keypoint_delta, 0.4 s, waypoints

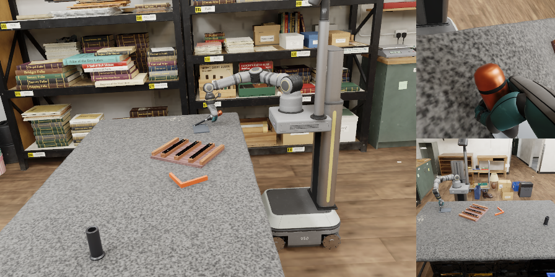R -4 720 2168, -10 91 40, 29 41 -87, 0, tips 13 33 102, 17 39 104, 3 35 101. Base. Camera 743, -2 36 93, 100 6 0

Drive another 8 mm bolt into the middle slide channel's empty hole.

R495500499500499501500499501t505518493i498480488m500499499 B500500500
